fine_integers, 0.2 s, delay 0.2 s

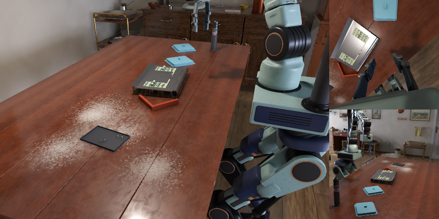R 396 -388 262, 0 -1 -100, -54 -84 1, 62. Base. Camera 108 936 554, 30 -82 -49, -94 -34 0
39559,-38826,26235,30103,-8740,-32,6178,0,0,0

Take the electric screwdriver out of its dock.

39549,-38870,26224,30115,-8746,-29,6235,11,-2125,0
